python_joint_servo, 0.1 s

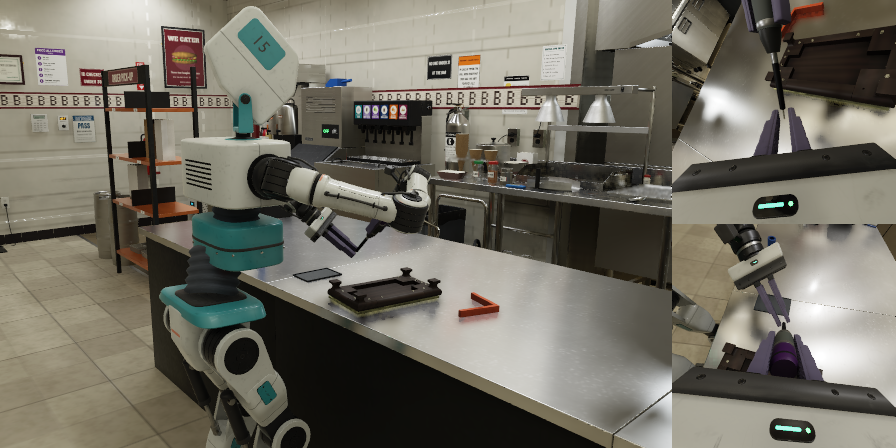R joints 69 46 -65 95 -71 69 -51, 491 -71 208, 0 71 -70, 100 3 2, 33. L joints 67 47 -93 123 -152 46 22, 485 35 112, 57 -51 -65, -82 -40 -40, 17. Torso joints 351. Base. Camera -669 -1424 588, 58 79 -20, 80 -60 0
right.servo_j([1.201, 0.795, -1.132, 1.656, -1.240, 1.200, -0.882])
right.gripper.move(0.033)
left.servo_j([1.175, 0.816, -1.618, 2.143, -2.658, 0.802, 0.393])
left.gripper.move(0.017)
torso.move(0.351)
base.move(0.000, 0.000, 0.000)

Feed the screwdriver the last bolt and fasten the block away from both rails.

right.servo_j([1.202, 0.799, -1.130, 1.659, -1.237, 1.201, -0.880])
right.gripper.move(0.000)
left.servo_j([1.174, 0.820, -1.618, 2.146, -2.658, 0.802, 0.392])
